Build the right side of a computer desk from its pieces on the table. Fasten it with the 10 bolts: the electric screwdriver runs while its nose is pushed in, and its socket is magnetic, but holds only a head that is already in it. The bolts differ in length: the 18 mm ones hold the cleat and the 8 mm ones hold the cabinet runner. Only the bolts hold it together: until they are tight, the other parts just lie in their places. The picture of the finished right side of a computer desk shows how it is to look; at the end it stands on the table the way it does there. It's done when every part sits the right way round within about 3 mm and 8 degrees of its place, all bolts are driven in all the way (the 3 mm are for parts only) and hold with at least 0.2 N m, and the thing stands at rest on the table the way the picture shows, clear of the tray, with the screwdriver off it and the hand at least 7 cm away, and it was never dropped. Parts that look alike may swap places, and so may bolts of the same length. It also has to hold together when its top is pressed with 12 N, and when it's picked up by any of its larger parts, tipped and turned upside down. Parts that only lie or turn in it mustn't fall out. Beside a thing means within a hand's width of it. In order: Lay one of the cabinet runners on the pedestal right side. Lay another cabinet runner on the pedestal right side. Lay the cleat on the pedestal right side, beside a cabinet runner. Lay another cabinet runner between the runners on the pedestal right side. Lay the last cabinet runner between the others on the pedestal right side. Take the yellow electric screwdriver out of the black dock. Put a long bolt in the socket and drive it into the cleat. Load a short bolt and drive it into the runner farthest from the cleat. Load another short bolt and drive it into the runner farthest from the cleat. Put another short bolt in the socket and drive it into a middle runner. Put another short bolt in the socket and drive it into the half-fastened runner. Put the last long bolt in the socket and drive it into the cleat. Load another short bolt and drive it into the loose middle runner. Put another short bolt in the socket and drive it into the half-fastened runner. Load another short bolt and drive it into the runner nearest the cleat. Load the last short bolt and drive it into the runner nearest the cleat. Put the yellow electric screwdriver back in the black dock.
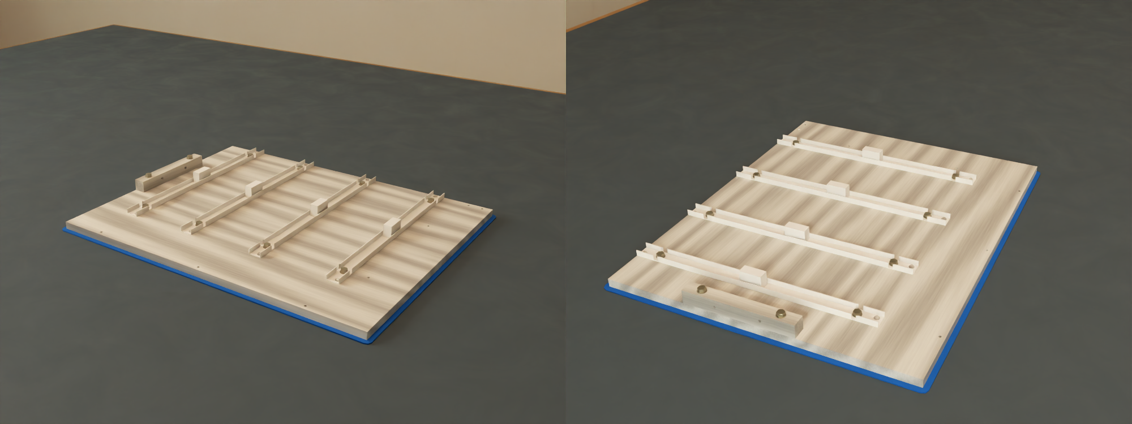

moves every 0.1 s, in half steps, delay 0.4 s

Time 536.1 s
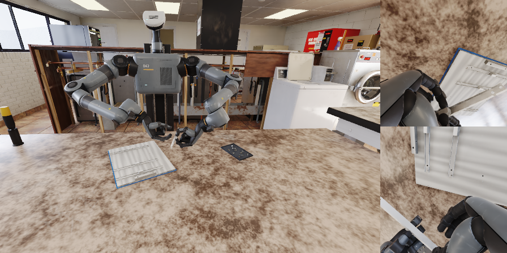C522 R475586448600503496497600495026t516526624i525568624m506568625r487540566e349547488 L485587436400500506500401484001t517467608i525445609m506455563r486457556e562535512

R413496482500484522500 L472504498496522467500
R409498478498480528500 L456504499492524461500
R404498478496478531500 L448504501491526460500
R401498479497476534500e483444503 L448504501489526459500
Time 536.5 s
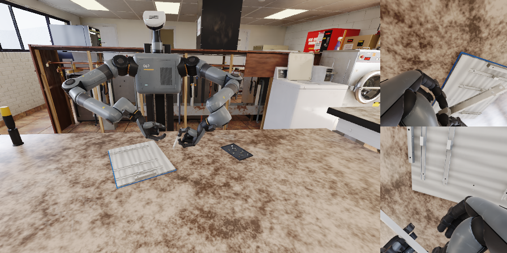C522 R464585447600510500490599495026t516526624i525568624m506568625r487540566e343543492 L487588436401508511490402485001t517467608i525445609m506455563r486457556e561533509

R405498476494476535500 L446504501486524460500
R408498473492476534500 L445504498485524462500
R408498475492476534500 L443504499483526463500
R406498474491476533500 L441502498480526464500
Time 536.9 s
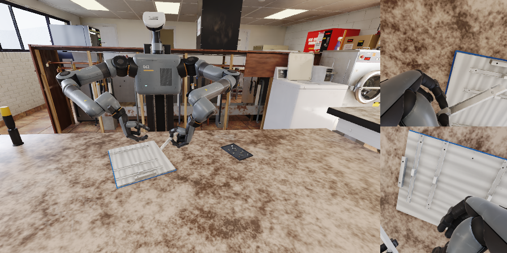C522 R443586443593532515469594489026t516526624i525568624m506568625r487540566e337532494 L477590436412538528459409496001t517467608i525446609m506455563r486457556e554527499

R407500472488476534500 L442506501480524464500
R408498471486476533500 L443508503477524464500
R406496474484476532500 L443508503476526466500
R403496480484476532500 L445506504475526468500
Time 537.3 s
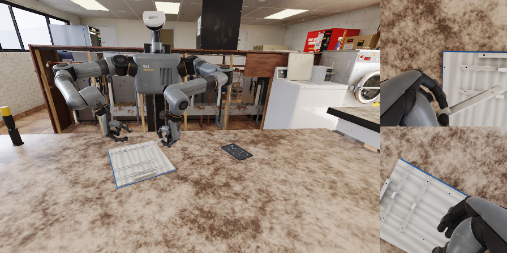C522 R422586438578556528450583476026t516526624i525568624m506568625r487540566e335523494 L465591436434565537436425517001t517467608i525446609m506455563r486457556e542522489

R405496481482478532500 L445506504473524469500
R409496480482478529500 L445506504470524470500
R410498483480476528500 L445508504469526472500t502494498e430484484
R411498486480476528500e487468531 L444510506468526475500
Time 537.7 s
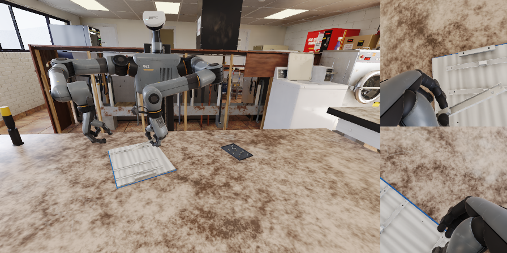C522 R400587433557576533438565457026t516526624i525568624m506568625r487540566e333516496 L454594436461585534425449542001t517467608i525446609m506455563r486457556e527519481

R411496481478478527500 L446518507468524478500
R409494476476478526500 L451526505470522479500
R407502481475476524500 L463540507477518484500
R404502482473478523500 L475542506482512491500
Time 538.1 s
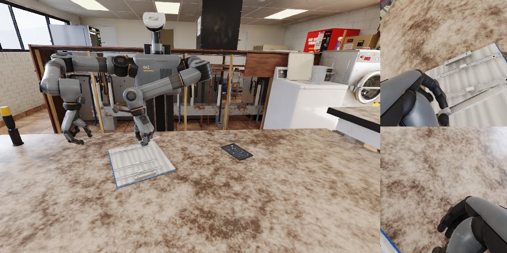C522 R381587429536589529435546440026t516526624i525568624m506568625r487540566e331513501 L444596436484596521427474563001t517467608i525446609m506455563r486457556e515517478

R410504483474480521500 L487544505
R419504483475480519500 L496542503
R438502486481484515500 L504536502500500500500
R460502492487490509500 L504526502
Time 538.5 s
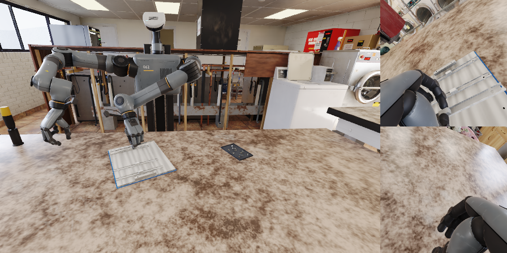C522 R360587424514598516441522422026t516526624i525568624m506568625r487540566e328505509 L434602437499600502436498576001t517467608i525446609m506455563r486457556e500518477

R479502497 L502514501
L500504500
hold
hold
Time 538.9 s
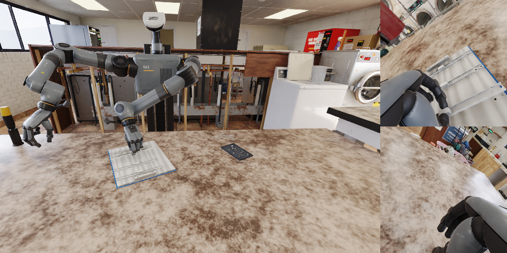C522 R343588420500600500451500413026t516526624i525568624m506568625r487540566e327500516 L434611437500600500437500577001t517467608i525446609m506455563r486457556e497524478

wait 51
L502504501499502502500
L501512503498504504500
L501516503499504506500
L502514501
